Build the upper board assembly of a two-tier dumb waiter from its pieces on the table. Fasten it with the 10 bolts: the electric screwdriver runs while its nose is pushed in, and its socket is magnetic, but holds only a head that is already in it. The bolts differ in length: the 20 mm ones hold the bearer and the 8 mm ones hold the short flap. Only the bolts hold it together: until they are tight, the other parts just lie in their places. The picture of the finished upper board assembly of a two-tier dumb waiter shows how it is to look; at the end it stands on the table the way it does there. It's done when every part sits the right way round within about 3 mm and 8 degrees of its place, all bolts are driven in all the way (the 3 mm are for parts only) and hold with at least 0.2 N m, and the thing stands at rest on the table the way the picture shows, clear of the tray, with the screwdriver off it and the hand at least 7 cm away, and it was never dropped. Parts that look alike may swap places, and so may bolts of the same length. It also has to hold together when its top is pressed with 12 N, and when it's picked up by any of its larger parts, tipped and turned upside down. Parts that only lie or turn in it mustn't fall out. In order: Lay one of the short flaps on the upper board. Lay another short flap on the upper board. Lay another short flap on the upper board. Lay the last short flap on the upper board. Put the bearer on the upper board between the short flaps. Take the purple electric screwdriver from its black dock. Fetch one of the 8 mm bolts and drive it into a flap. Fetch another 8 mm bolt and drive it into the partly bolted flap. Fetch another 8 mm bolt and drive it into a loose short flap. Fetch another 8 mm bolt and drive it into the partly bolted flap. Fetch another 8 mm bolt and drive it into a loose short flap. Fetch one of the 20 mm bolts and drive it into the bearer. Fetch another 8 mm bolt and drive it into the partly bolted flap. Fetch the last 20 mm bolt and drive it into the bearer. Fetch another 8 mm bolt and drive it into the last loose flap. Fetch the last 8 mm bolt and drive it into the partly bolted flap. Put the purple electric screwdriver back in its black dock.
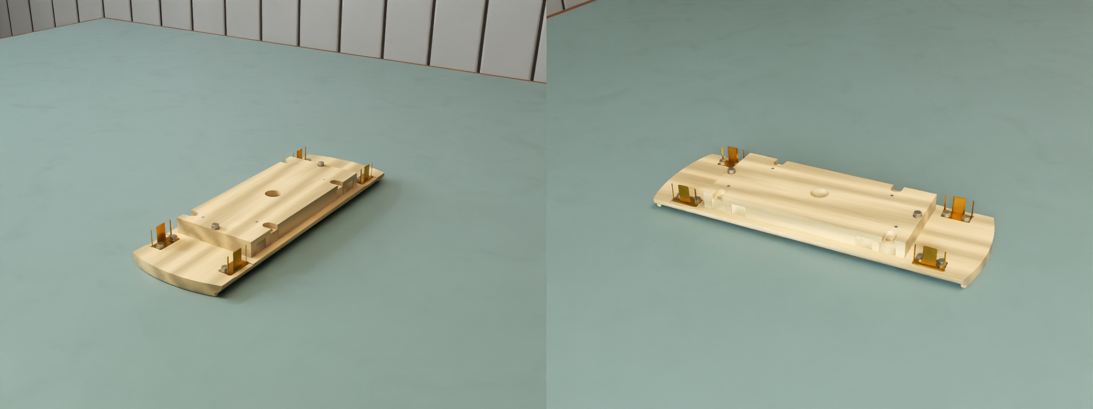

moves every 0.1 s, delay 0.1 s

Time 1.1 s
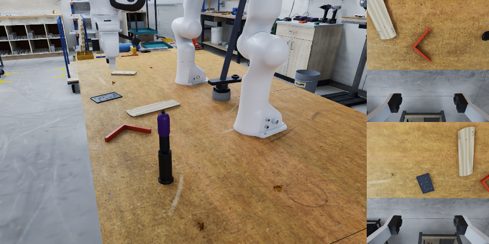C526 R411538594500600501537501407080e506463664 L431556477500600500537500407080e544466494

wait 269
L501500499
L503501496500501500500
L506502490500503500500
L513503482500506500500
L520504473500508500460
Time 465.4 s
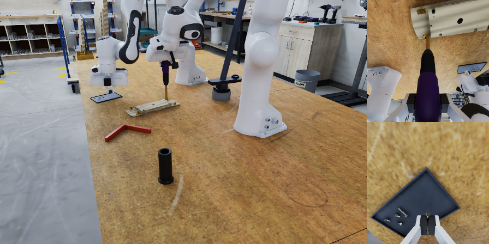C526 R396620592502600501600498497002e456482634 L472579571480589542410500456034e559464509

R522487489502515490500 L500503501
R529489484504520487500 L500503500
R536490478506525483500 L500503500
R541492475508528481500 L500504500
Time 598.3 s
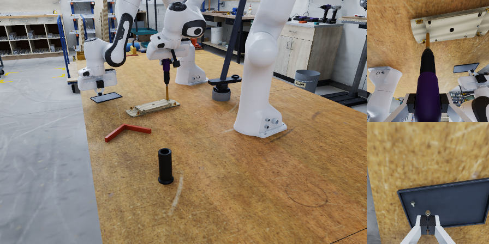C526 R382623585500600501585500553002e453490625 L474574562478588543411500455034e568463506

hold
hold
hold
hold
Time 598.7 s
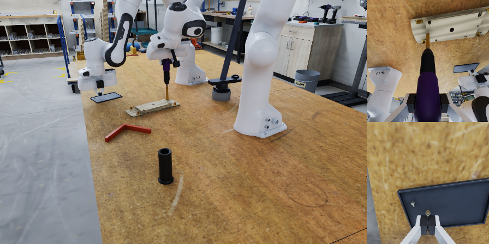C526 R382623585500600501585500553002e453490625 L474574562478588543411500455034e568463506

hold
hold
hold
hold
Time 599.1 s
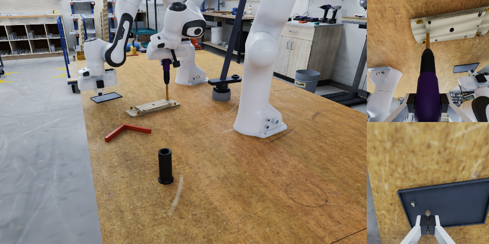C526 R382623585500600501585500553002e453490625 L474574562478588543411500455034e568463506

R500499500
R500497500 L500501501
R502494500499502500500
R505490498498506499500 L500502500
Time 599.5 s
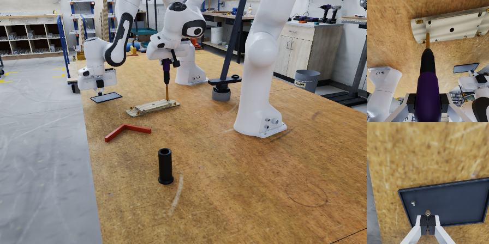C526 R382621585500600500586500552002e453489625 L474574562478588542411500455034e568463506

R511488495497514497500 L500503500
R517488491496521495500e511490502 L500504500
R522491489494527493500 L500504500
R525492488494531491500 L500504500
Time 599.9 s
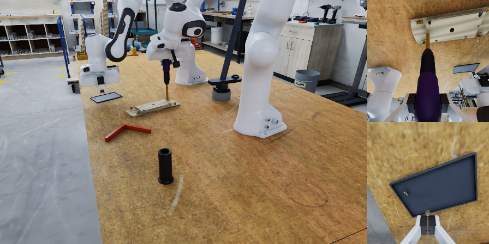C526 R389617582505600492597497524002e457485627 L473575562479588543411500455034e567463506

R525493488494532490500 L500504500
R525493487495530490500
R525494488495530488500
R527495489496531487500 L501503500
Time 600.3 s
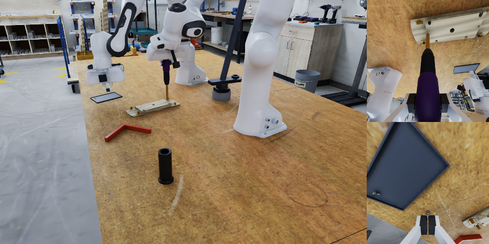C526 R400614576514597479596482477002e461481629 L473575562479588543411500455034e567463506

R527496488496532485500
R528498487497532484500
R527498488498531483500
R528497488499530482500 L501504500
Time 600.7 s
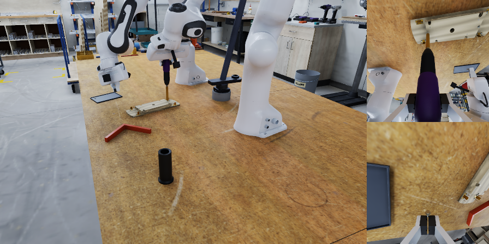C526 R411612571522591466567461437002e464479630 L474575562478588543411500455034e567463506

R527498488499530481500
R527499487500529481500e506498498 L500504500
R527500487500528479500
R526501487501527478500
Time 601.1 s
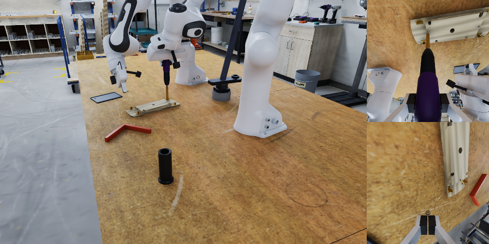C526 R425612564530582452511447416002e466478630 L474576562478588543411500455034e567463506

R526502489502527477500
R528502489502526476500
R528503488503525476500
R527504486504524475500
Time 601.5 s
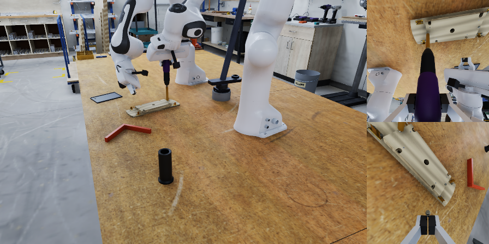C526 R435613560536574443465454419002e466478629 L474576562478588543411500455034e567463506

R526504486504523473500
R525504488504522473500 L501503500
R523505490504519474500
R521507490504517477500
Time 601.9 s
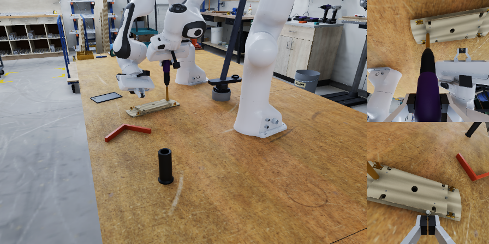C526 R446615554542562434426481435002e464481627 L474576562478588543411500455034e567463506

R517508492503513482500
R513509494502509487500 L500504500
R506509496501505493500
R503508498
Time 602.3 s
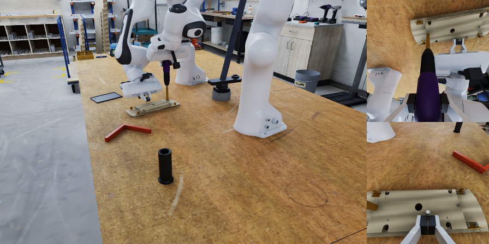C526 R452619551544555429415500447002e461484624 L474576562478588543411500455034e566463506

R500506500
R500504500500500500500
L500503500
R500503500
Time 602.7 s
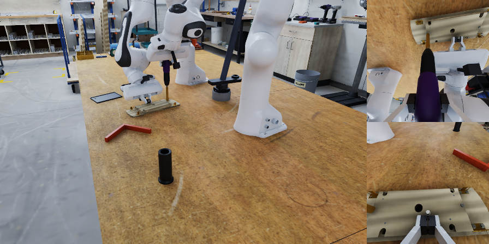C526 R452620551544555429415500447002e461485623 L474576562478588543411500455034e566463506

hold
hold
hold
L500503500
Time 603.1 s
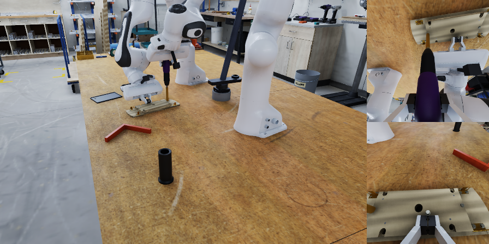C526 R452620551544555429415500447002e461485623 L474576562478588543411500455034e566463506

hold
L501503500
L501504500
L500504500
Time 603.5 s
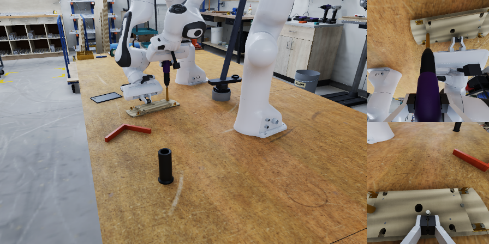C526 R452620551544555429415500447002e461485623 L474577562478588543411500455034e566463506

hold
hold
hold
hold
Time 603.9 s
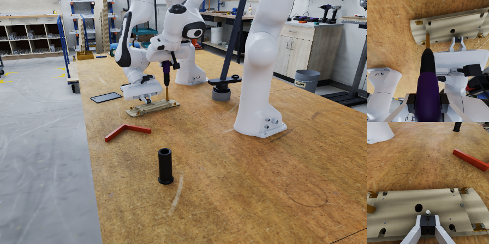C526 R452620551544555429415500447002e461485623 L473577562479588543411500455034e566463506

L500504500
hold
hold
L500503500
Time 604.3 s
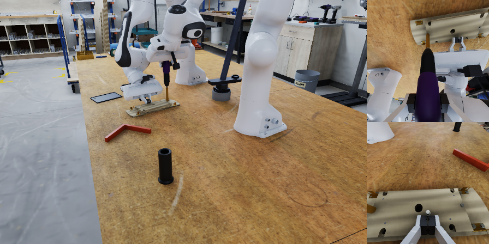C526 R452620551544555429415500447002e461485623 L473577562479588543411500455034e565463507

hold
hold
hold
hold
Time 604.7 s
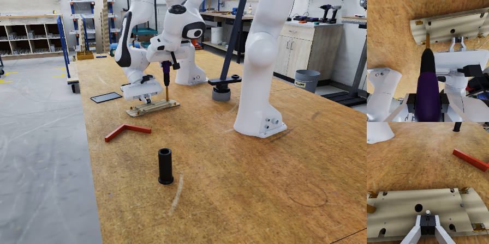C526 R452620551544555429415500447002e461485623 L473577562479588543411500455035e565463507

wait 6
L500502500
L501501500
L501500500
L500499500
hold
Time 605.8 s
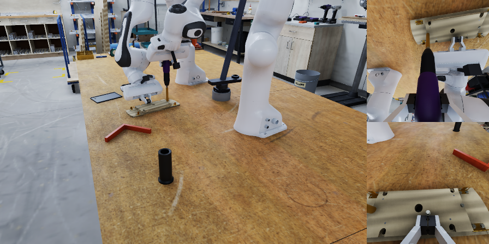C526 R452620551544555429415500447002e461485623 L474576562478588543411500455035e566463506

L500500499
hold
hold
hold
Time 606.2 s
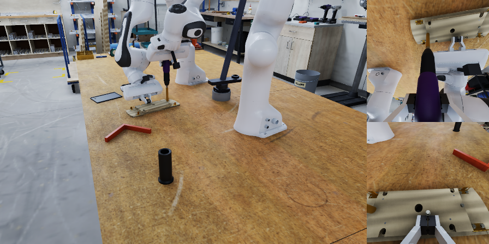C526 R452620551544555429415500447002e461485623 L474576562478588543411500455035e566463506

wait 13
L500499500
L500498500
L500495500
R501502500 L500492500
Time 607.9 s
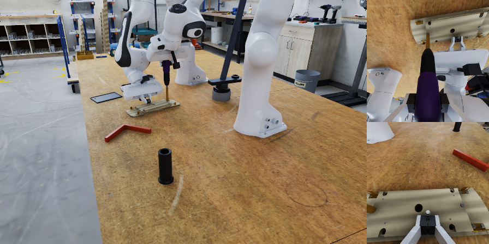C526 R452620551544555429415500447002e461485623 L474576562478588543411500455035e567463506

L500487500
R501500500 L500485500
R501496500 L499484500
R501492501 L499488500
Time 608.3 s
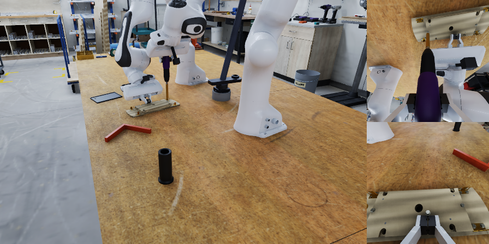C526 R452619551544555429415500447002e461485623 L474570562479588543411500455035e573463505

R498489505498501499500 L499493500
R496488510495502497500 L500497500
R491487518490504495500
R489487526487506493500 L500499500
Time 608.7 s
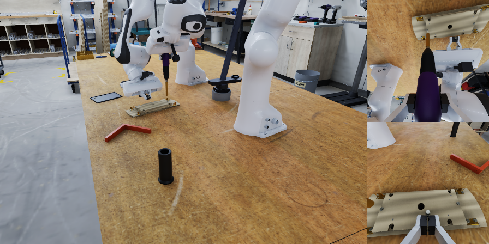C526 R450614555543548424413499450002e461482628 L473568562478588543411500455035e574464505

R488488529485507492500 L496497501
R490489527485506492500 L490494502
R493494520489504494500 L479488504
R496497513493502496500 L469483506
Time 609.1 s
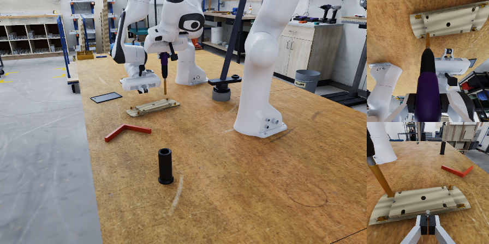C526 R447610566539528413409499459002e455482635 L469566563478588543411500455035e571463506

R498499506 L460478508
R499500502 L456477508
L460481507
L469487505
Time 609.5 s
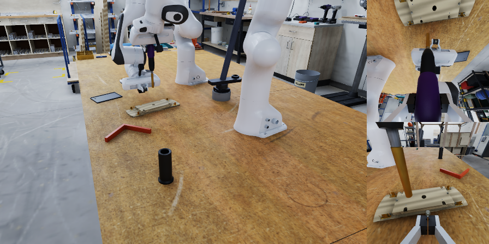C526 R446610568540525412409499459002e454483635 L451557567479588542411500455035e559464507

L481495504
L490501503
L497504502
L500503501
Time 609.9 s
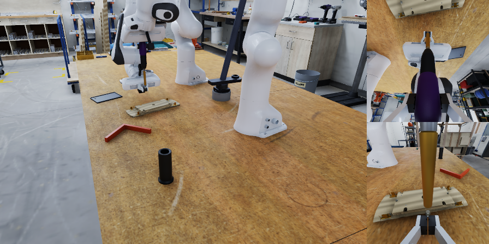C526 R446610568540525412409499459002e454483635 L446557568478588543411500455035e554464507

R500499500 L501502501
hold
hold
hold
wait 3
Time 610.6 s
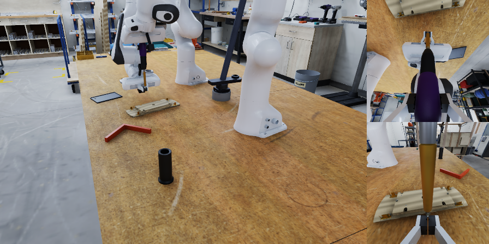C526 R446609568540525412409499459002e454482636 L446558568478588543411500455035e554464507

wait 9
L499500500
L499501501
L500502501
L500502501
L500502501
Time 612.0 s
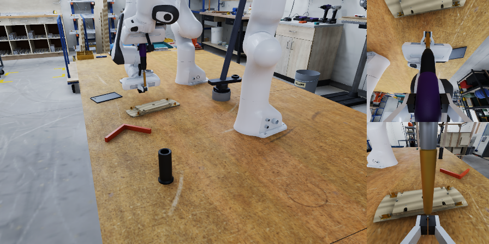C526 R446609568540525412409499459002e454482636 L446559569478588543411500455035e553464507

L500501500
L500501500
hold
hold
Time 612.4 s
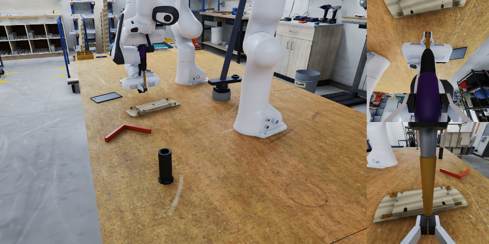C526 R446609568540525412409499459002e454482635 L446560569478588543411500455035e552464507

R500500500
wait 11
L500500500
L499501501
L499503501
L499505500
L500505500
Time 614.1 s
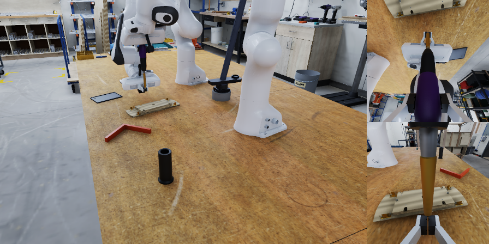C526 R446610568540525412409500459002e454483635 L445560569479588543411500455035e551465507

L500505500
hold
hold
hold
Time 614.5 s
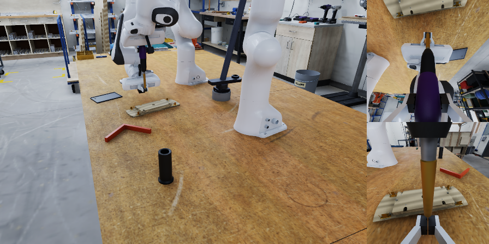C526 R446610568540526412409500459002e454483635 L445561569479588543411500455035e551465507

hold
L501501501
L501500501
L501499501
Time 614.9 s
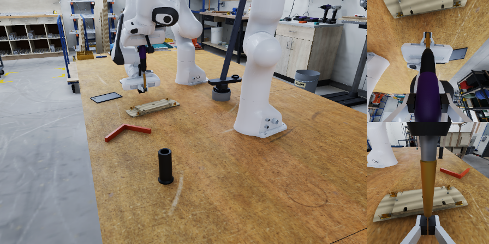C526 R446610568540525412409499459002e454483635 L445560569478588542411500455035e551465507

L500499500
L500499500
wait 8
L500500500
L500501500
L500503500
L500505500
